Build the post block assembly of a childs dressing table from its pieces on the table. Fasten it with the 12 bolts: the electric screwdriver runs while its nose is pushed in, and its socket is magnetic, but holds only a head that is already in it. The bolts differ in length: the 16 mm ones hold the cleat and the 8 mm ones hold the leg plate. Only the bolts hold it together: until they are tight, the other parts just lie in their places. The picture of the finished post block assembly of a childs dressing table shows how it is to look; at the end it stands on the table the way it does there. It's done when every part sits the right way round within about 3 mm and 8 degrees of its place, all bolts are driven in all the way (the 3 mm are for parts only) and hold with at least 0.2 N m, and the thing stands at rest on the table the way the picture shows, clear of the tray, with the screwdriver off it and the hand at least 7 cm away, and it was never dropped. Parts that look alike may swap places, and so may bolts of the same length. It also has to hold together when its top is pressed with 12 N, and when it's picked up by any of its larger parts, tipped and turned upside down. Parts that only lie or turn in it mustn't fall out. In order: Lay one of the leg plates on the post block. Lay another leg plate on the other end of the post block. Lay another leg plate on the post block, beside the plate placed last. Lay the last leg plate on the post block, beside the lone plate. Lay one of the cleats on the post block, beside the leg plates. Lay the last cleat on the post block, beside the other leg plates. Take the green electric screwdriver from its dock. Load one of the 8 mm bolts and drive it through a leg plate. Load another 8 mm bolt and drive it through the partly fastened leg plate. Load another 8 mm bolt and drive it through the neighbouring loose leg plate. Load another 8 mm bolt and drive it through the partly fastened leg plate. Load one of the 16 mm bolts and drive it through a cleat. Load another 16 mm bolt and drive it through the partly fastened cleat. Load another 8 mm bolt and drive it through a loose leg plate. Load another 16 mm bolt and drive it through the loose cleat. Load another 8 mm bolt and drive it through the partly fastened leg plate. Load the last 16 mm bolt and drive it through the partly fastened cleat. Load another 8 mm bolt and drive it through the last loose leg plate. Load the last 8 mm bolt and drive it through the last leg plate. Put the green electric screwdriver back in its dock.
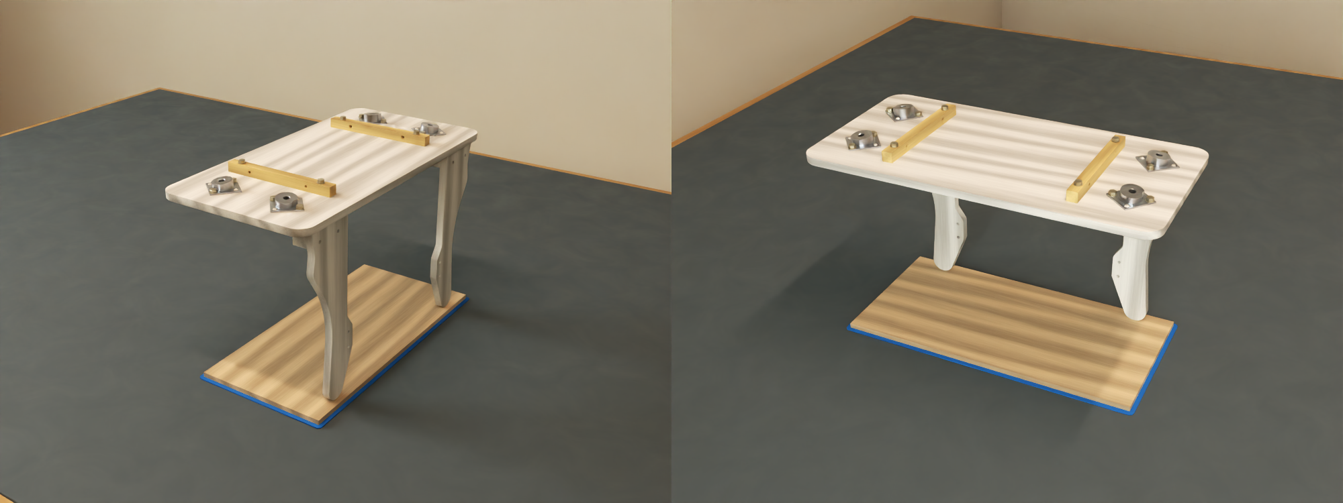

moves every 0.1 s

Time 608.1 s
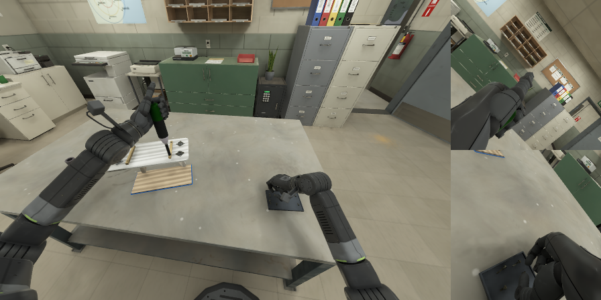C541 R557646341500600499447501585005t517531606i518561608m506543574r490540566l478540559e586623254 L459550367590497544544516412000t565405580i522459577m505461577r489464575l471456576e383593272 E507538

Rt502512494i503485492m500500497r500500497 L501506501
Rt502517492i503483490m500500497l501500497
Rt502512495i501492496m500500497r500500497
Rt499495504i497510505m500500503r500500502l500500502
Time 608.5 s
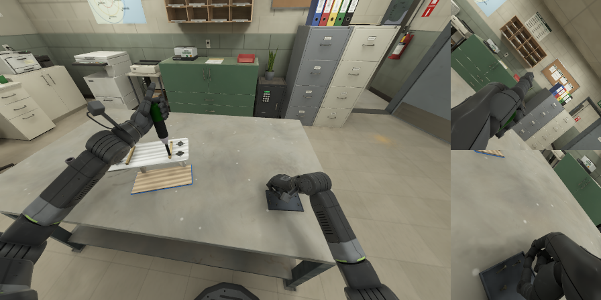C541 R557646341500600499447501585000t518540603i520551603m507543570r490540563l479540556e586623254 L459550367590497544544516412000t565405580i522459577m505461577r489464575l471456576e383593272 E507538

Rr500500502l500500502
Rm500500502
Rm500500501r500500502l500500501
hold
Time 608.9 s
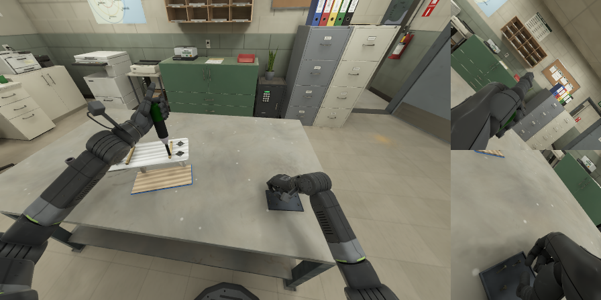C541 R557646341500600499447501585002t517534606i518560608m507543573r490540565l479540559e586623254 L459550367590497544544516412000t565405580i522458577m505460577r489464575l471456576e383593272 E507538

L500505501
hold
hold
hold
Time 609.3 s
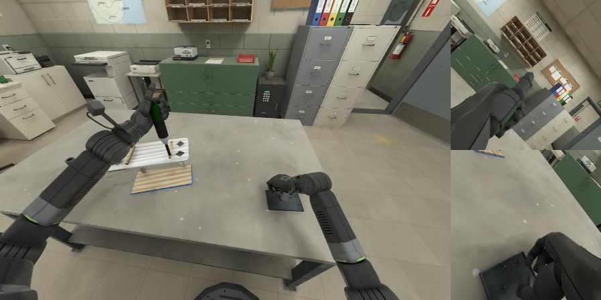C541 R557646341500600499447501585002t517534606i518560608m507543574r490540566l479540559e586623254 L459550367590497544544517412000t565405580i522458577m505460577r489464575l471456576e383593272 E507538

hold
hold
hold
hold
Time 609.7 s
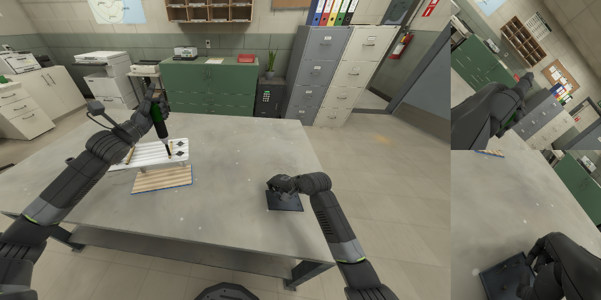C541 R557646341500600499447501585002t517534606i518560608m507543574r490540566l479540559e586623254 L459550367590497544544516412000t565405580i522458577m505460577r489464575l471456576e383593272 E507538

hold
hold
hold
hold
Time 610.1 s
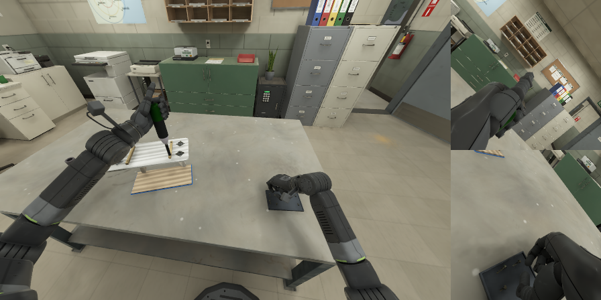C541 R557646341500600499447501585002t517534606i518560608m507543574r490540566l479540559e586623254 L459550367590497544544516412000t565405580i522458577m505460577r489464575l471456576e383593272 E507538

hold
hold
hold
R500500499500496501500 L500503501
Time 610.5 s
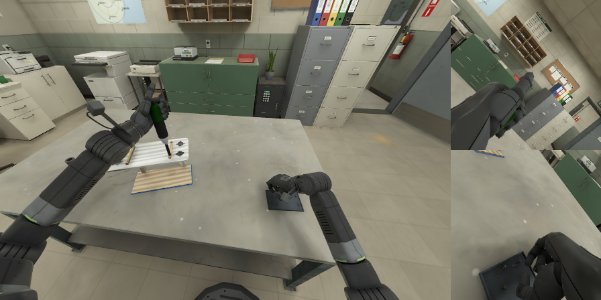C541 R557646341500600499447501585002t517534606i518560608m507543574r490540566l479540559e586623254 L459550367590497544544516412000t565405580i522458577m505460577r489464575l471456576e383593272 E507538

R501500498500491501500 L498500500
R502500496500483500500 L498498500
R501499494500476500500 L498497499
R501499492500471500500 L498496499
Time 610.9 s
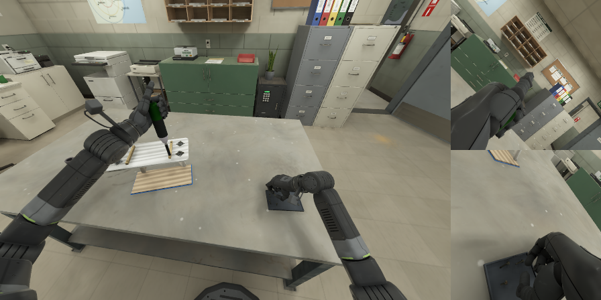C541 R558646340500600499430501572002t517534606i518560608m507543574r490540566l479540559e590621255 L458549367590496544544516411000t565405580i522458577m505460577r489464576l471456576e383592271 E507538

R502500491501468500500 L498495499
R502500490502466499500 L499494499
R502499489503467499500e505489512 L500491498e497494501
R502499489503468499500 L501485497
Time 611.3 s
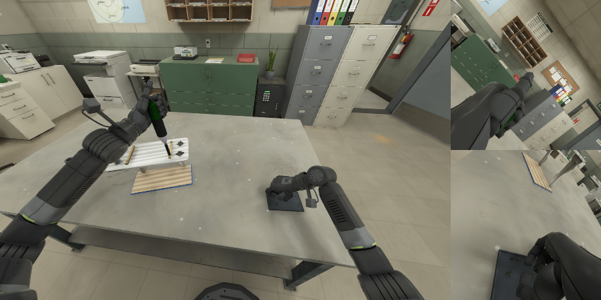C541 R559646338501600501408501540002t517534606i518560608m507543574r490540566l479540559e594616259 L458548367590495544544515411000t565405580i522458577m505461577r489464575l471456576e383592271 E507538

R502499490503470500500 L501482497
R502500492503476499500 L501480498
R501499495502484500500 L501480499
R500499497501492500500 L501485499e496489505
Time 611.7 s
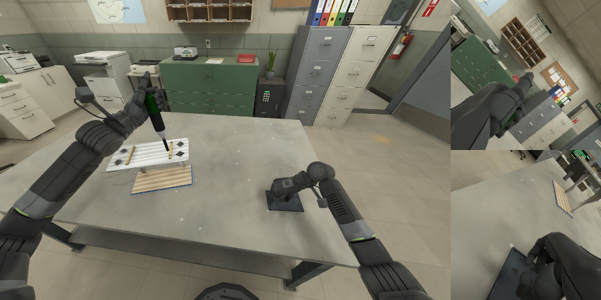C541 R560647336501600506400501502002t517534606i518560608m507543574r490540566l479540559e595613262 L458541367590495544544515412000t565405580i522458577m505461577r489464575l471456576e382588274 E507538

hold
R500499498
hold
hold
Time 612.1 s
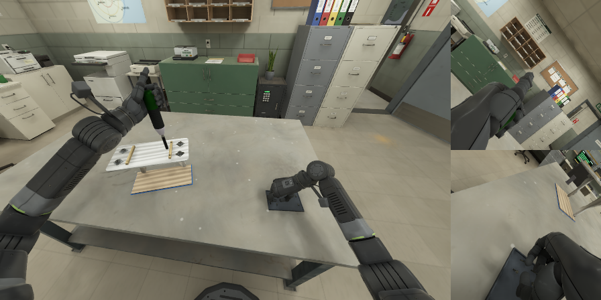C541 R560646336501600506400501500002t517534606i518560608m507543574r490540566l479540559e595613263 L458539367590495544544515412000t565405580i522458577m505461577r489464575l471456576e382587274 E507538

hold
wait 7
R500502498
R500505496
R500509494
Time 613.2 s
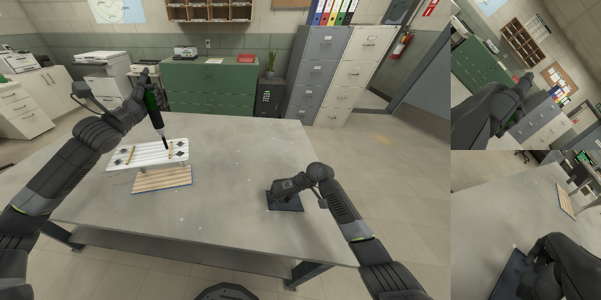C541 R560648335501600506400501500002t517534606i518560608m507543574r490540566l479540559e595614262 L458539367590495544544515412000t565405580i522458577m505461577r489464575l471456576e382587274 E507538

R500511494
R500511495
R500509497
R500506499
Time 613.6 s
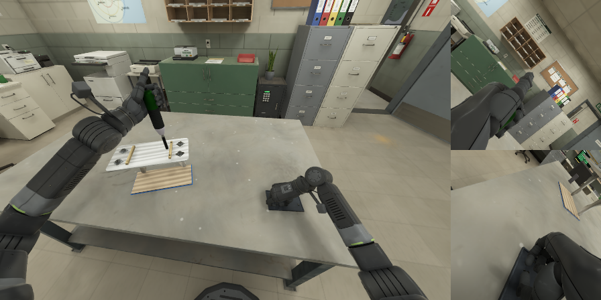C541 R560652334501600506400501500002t517534606i518560608m507543574r490540566l479540559e595615260 L458539367590495544544515412000t565405580i522458577m505461577r489464575l471456576e382587274 E507538

hold
R501501499
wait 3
Rt500499500i499500501
Rt500501500
Ri500499500r500500499
Rt501505498i501497499m500500498r500500498l500500498
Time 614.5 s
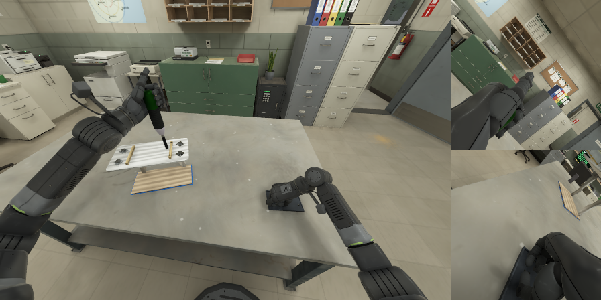C541 R560653334501600506400501500001t517535606i518559607m507543574r490540566l479540559e595615260 L458539367590495544544515412000t565405580i522458577m505461577r489464575l471456576e382587274 E507538

Rm500500497r500500497
Rm500500497r500500497l501500497
R501501499t500502500i500498500m500500497r500500497
R501499499m500500497r500500497l501500498
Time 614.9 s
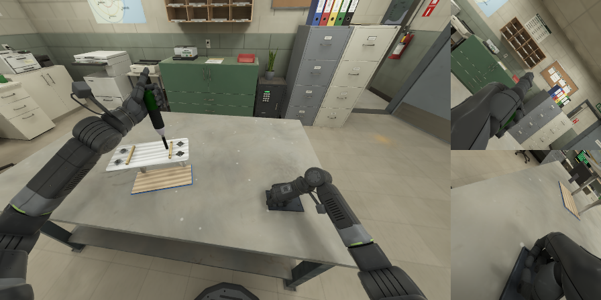C541 R560653334501600506400501500000t518539605i519556606m507543570r491540562l479540556e595615260 L458539367590495544544515412000t565405580i522458577m505461577r489464575l471456576e382587274 E507538

Rm500500497r500500497l500500498
Rt500502499i500498500m500500497r500500497l500500498
Rt500502499m500500497r499500497l500500498
Rt500502500i500498500m500500497l500501498
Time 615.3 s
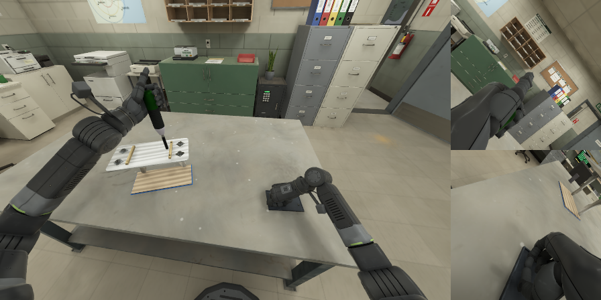C541 R560653334501600506400501500000t518541604i519555606m507543566r490540559l479540553e595615260 L458539367590495544544515412000t565405580i522458577m505461577r489464575l471456576e382587274 E507538

Rt500500501i500500501r500501498
Rt500502500i500499500m500501499l500501499
R500500499m500501499r500502499l500501499
R500501499t500503499i500497499m500501499
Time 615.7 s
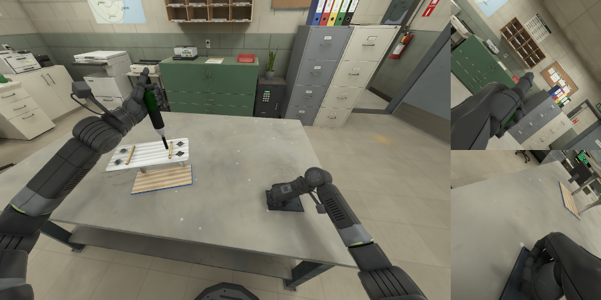C541 R560653334501600506400501500000t518541605i519554606m507544564r490541557l478541552e595615260 L458539367590495544544515412000t565405580i522458577m505461577r489464575l471456576e382587274 E507538

Rm500501499
Rr499501499
R501502499
hold
R501501499
hold
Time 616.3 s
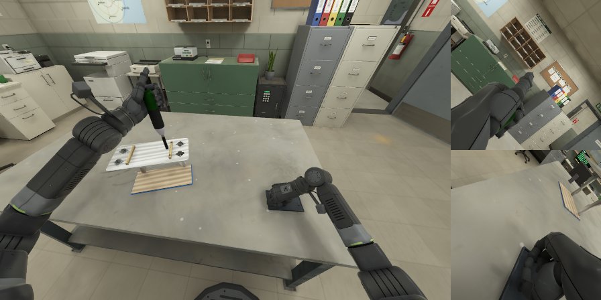C541 R560653334501600506400501500000t518541605i519554606m507545563r490542556l478542551e595615260 L458539367590495544544515412000t565405580i522458577m505461577r489464575l471456576e382587274 E507538

Rm500500499
hold
hold
hold
R501502499
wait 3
Re506496500
R501501499t500502499i500498500
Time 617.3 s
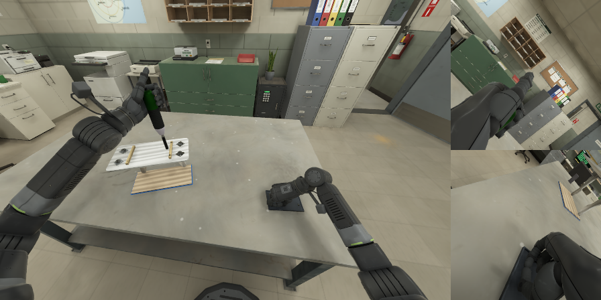C541 R560653334501600506400501500000t518541605i519554606m507545562r490542556l478542551e596615260 L458539367590495544544515412000t565405580i522458577m505461577r489464575l471456576e382587274 E507538

R501500499i500499500m500500501
R501499499t500501500m500500502r500500501l500500501
R501498499m500499503r500500502
R501497499m500499503l501499502
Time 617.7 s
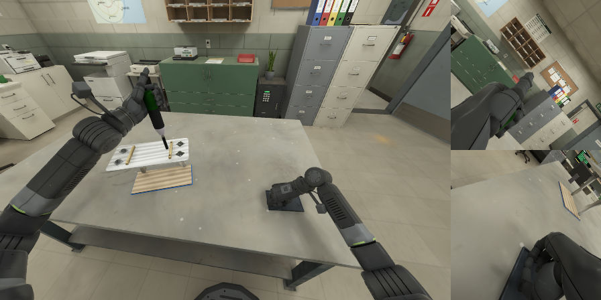C541 R560653334501600506400501500000t518541605i519554607m507545564r490542557l478542552e596614260 L458539367590495544544515412000t565405580i522458577m505461577r489464575l471456576e382587274 E507538

Rm500499503r500499502
Rr500499502l501499502
hold
Ri500499500m500500501r500500501
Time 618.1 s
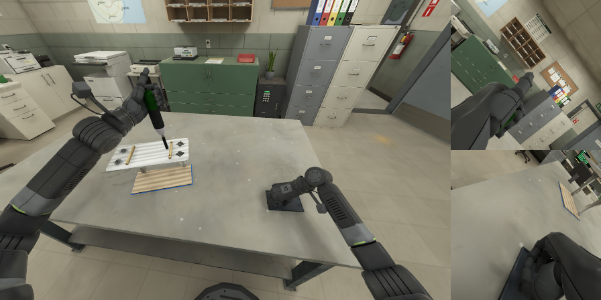C541 R560652334501600506400501500000t518541605i519554607m507544567r490541560l479540554e597614260 L458539367590495544544515412000t565405580i522458577m505461577r489464575l471456576e382587274 E507538

Rr500500501
R500499499t500502499i500498499m500500501l500500501
R500501499t500505498i501496498m500501500r500500499l500500499
R500503499t500505497i501495497m500501498r500501497l500501498
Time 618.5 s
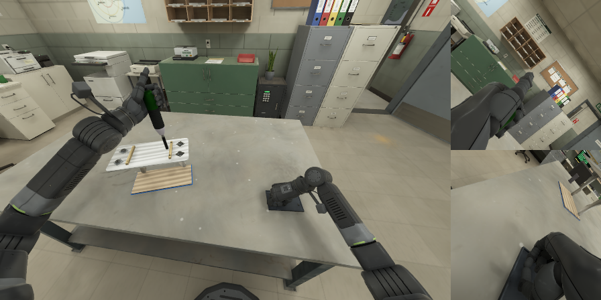C541 R560653334501600506400501500000t518541606i519554607m507544568r490541560l479540554e596614260 L458539367590495544544515412000t565405580i522458577m505461577r489464575l471456576e382587274 E507538

R501503499t501506497m500500497
R501503499m500500497r500501497l500501498
Rm500500497r500501498l500501498
R501502499m500501498
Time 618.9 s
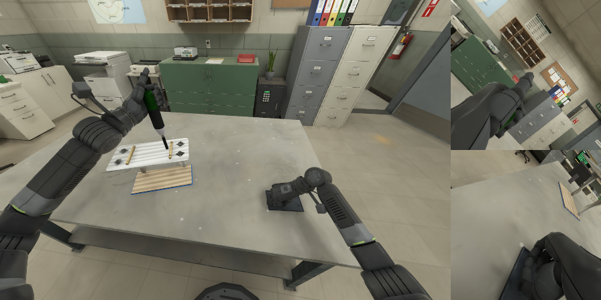C541 R560653334501600506400501500000t518541605i519554607m507544564r490543557l478542551e596614260 L458539367590495544544515412000t565405580i522458577m505461577r489464575l471456576e382587274 E507538

hold
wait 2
Ri501495498r500500499
hold
hold
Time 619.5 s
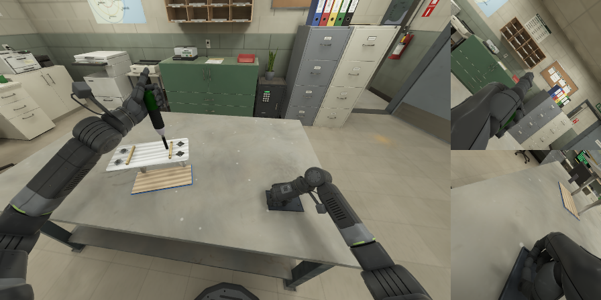C541 R560653334501600506400501500000t518541605i519554607m507545563r490543556l478542551e596614260 L458539367590495544544515412000t565405580i522458577m505461577r489464575l471456576e382587274 E507538

hold
Rt501505497i501496498
R501501498t500504498i500497499
R501500498t500503499
R501498498i500498499m500500501r500500501
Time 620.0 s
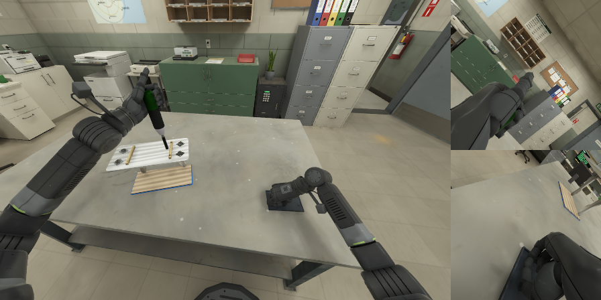C541 R560653334501600506400501500000t518541606i519554607m507545563r490543556l478542551e596614260 L458539367590495544544515412000t565405580i522458577m505461577r489464575l471456576e382587274 E507538

R501497499t500502499m500500502r500500502l501499501
Ri500498499r500499502l501499502
Rm500499503r500499502
Rr500499502l500499502
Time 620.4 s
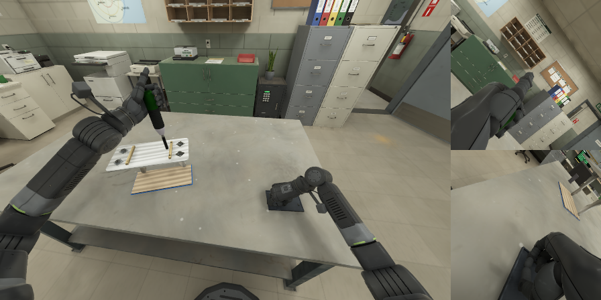C541 R560652334501600506400501500000t518541606i519554607m507544566r490542558l479541553e597614260 L458539367590495544544515412000t565405580i522458577m505461577r489464575l471456576e382587274 E507538

Ri500499499
Rt500501499m499500502r500500501
Rr500500501l500500501
hold
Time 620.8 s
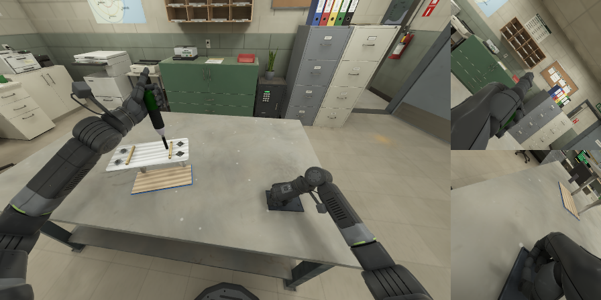C541 R560652334501600506400501500000t518541605i519555607m506544568r490541560l478540554e597614260 L458539367590495544544515412000t565405580i522458577m505461577r489464575l471456576e382587274 E507538

Rm500500501r500500501
Rl501500501
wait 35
R500497499 L504498498500501501500
R500495499 L511498495500503501500
R501490499 L522498492500505501500
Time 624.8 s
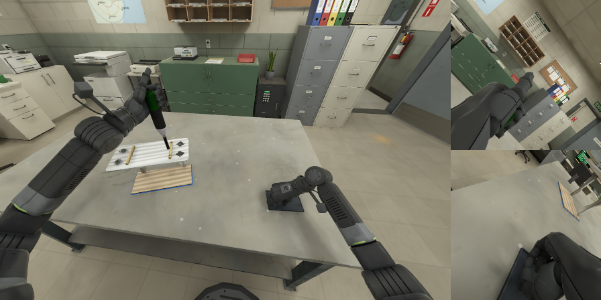C541 R560651334501600506400501500000t518541605i519555607m506544568r490541561l479540555e597614260 L460539366591495542542515410000t565405580i522458577m505461577r489464575l471456576e382587275 E507538

R502485498502502500500 L538498487500509501500
R502480498504505499500 L550498484499513501500
R501478497508511497500 L557499481499515501500
R502478496511515496500 L558499481500515501500e520502524
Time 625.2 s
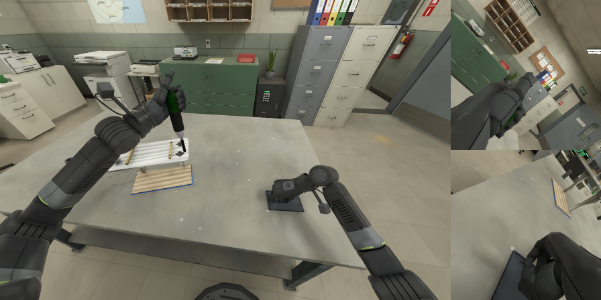C541 R560644334505599513401503510000t518541605i519555607m506544568r490541561l479540555e599614258 L479540360597496526526515405000t565405580i522458577m505461577r489464575l471456576e387589282 E507538

R502479496514519495500 L558499481500514501500
R502479496516521495500 L558499481500515501500e524500526
R502479495517522495500 L558500481500515501500
R501479495517522494500 L557500481500515501500e526497525
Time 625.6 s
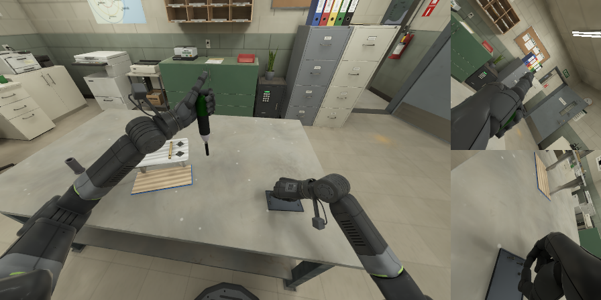C541 R561636332518594531408505538000t518541605i519555607m506544568r490541561l479540555e601617248 L502540352600495506507515401000t565405580i522458577m505461577r489464575l471456576e398590292 E507538

R501481496516521492500 L557500481499515501500
R500483497516520490500 L556499482500515501500
R499487497515519488500 L556499482500515501500e531491525
R498490497515518485500 L557499482500514501500
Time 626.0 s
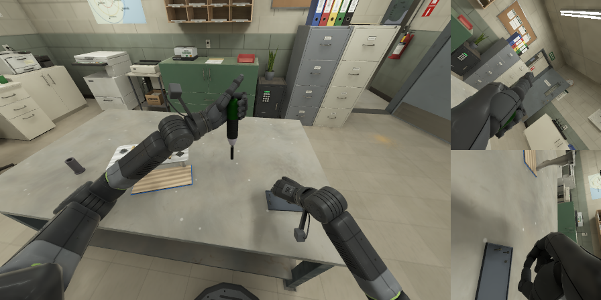C541 R561629331540582541422506563000t518541605i519555607m506544568r490541561l479540555e597621242 L524541345599495485486515402000t565405580i522458577m505461577r489464575l471456576e410589301 E507538

R499491498514517482500 L556500481500514501500e533486523
R499493498514516481500 L552500482500513501500
R499493498514516481500 L541499486500511501500
R498494498514516481500 L527499491500507501500
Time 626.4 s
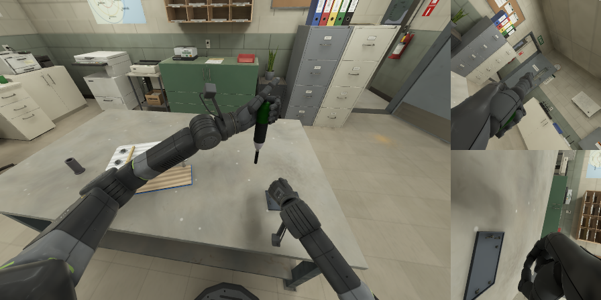C541 R561626330567561543440509580000t518541605i519555607m506544568r490541561l479540555e588627240 L542541338595495469470514406000t565405580i522458577m505461577r489464575l471456576e422584309 E507538

R498494499514517480500 L512499496
R499494499513517481500 L503499498
R499494499513516481500
R500494499512514483500
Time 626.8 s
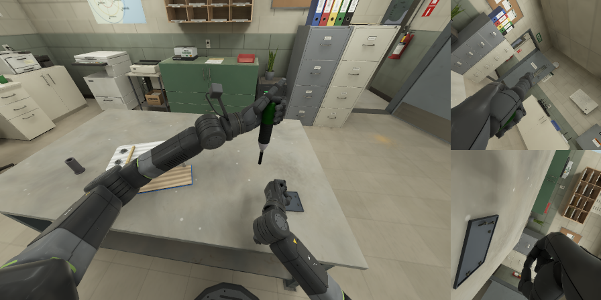C541 R561623329587534534461507592000t518541605i519555607m506544568r490541561l479540555e578630241 L545542337595496468469514406000t565405580i522458577m505461577r489464575l471456576e425583310 E507538

R500494499510511486500
R501495499507508490500 L500498499501500501500
R500497499
R500499499
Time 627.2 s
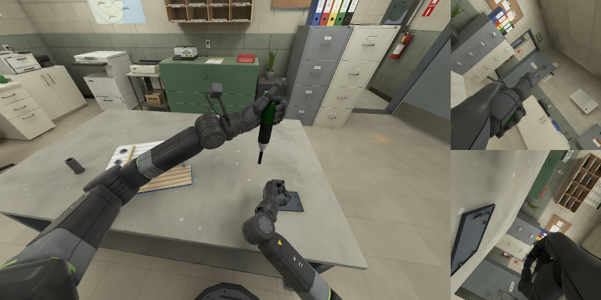C541 R561622329594522528471503596000t518541605i519554607m506544568r490541561l479540555e574631242 L545542338595496468469515406000t565405580i522458577m505461577r489464575l471456576e425583310 E507538

hold
hold
L500498498
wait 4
Rt501501500
hold
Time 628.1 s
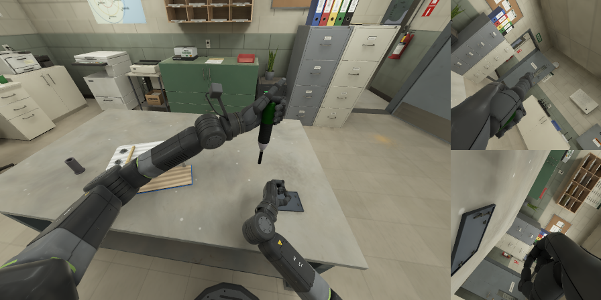C541 R561622329594522528471503596000t518542605i519554607m506544568r490541561l479540555e574631242 L545542338595496468469515406000t565405580i522458577m505461577r489464575l471456576e425583310 E507538

hold
hold
hold
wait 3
L505499496
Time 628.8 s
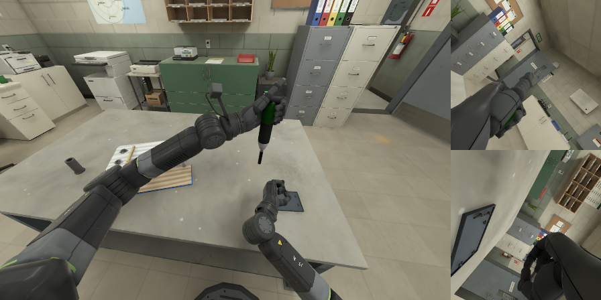C541 R561622329594522528471503596000t518542606i519555607m506544568r490541561l479540555e574631242 L545542338595496468469515406000t565405580i522458577m505461577r489464575l471456576e425583310 E507538

L512500493501501501500
L524503488500502501500
L536507483500502501500
L543512479500502501500
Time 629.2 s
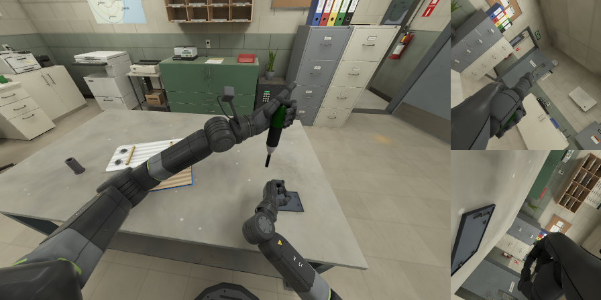C541 R561622329594522528471503596000t518542606i519555607m506544568r490541561l479540555e575631242 L553543334594496466467514407000t565405580i522458577m505461577r489464575l471456576e433587311 E507538

L543517479
L537522481501501501500
L530527484
L521527488e517519489
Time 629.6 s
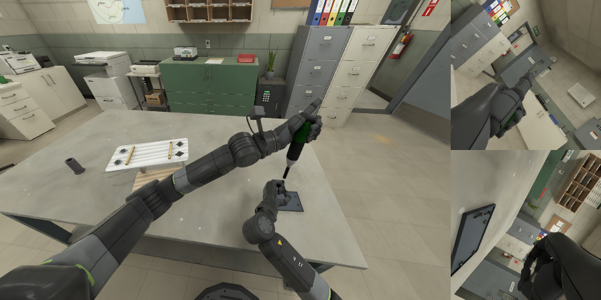C541 R561622329593522528471503596000t518542606i519555607m506544568r490541561l479540555e574631242 L568552327593497464465515408000t565405580i522459577m505461577r489464575l471456576e448596307 E507538

L514526492
Rt499500500 L507520495
L502515497
L499507498
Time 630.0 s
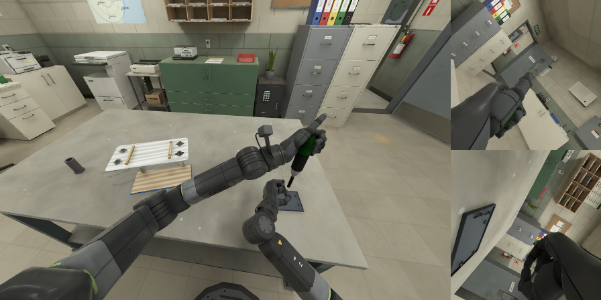C541 R561621329593522528471503596000t518541606i519554607m506544568r490541561l479540555e574630242 L572561325593496464465515407000t565405580i522459577m505461577r489464575l471456576e450601303 E507538

Rt500501500 L499502499
hold
hold
hold
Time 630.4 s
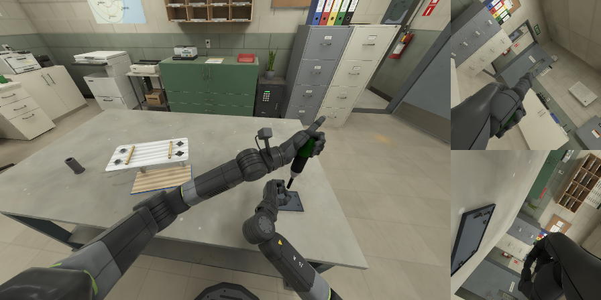C541 R561622329593522528471503596000t518542606i519555607m506544568r490541561l479540555e574630242 L572562325593497464465515407000t565405580i522459577m505461577r489464575l471456576e450602303 E507538

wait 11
L499499498
L499502498
L499505497
L499505498
